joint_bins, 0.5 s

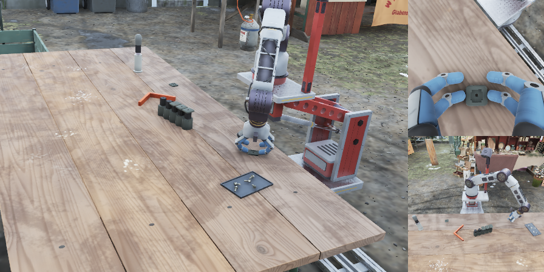R joints -52 58 79 -1 66 -92, 643 442 767, -23 -33 -92, -81 58 0, 37, tips 18 -27 131, 18 26 131, -18 28 130, -18 -27 130. Torso joints 380. Base. Camera 1541 1689 1544, -43 -79 -44, -89 45 7

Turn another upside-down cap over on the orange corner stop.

128 128 128 128 128 128 53 128 129 127 128 123 127 128 125 127 128 133 127 128 128 128 128
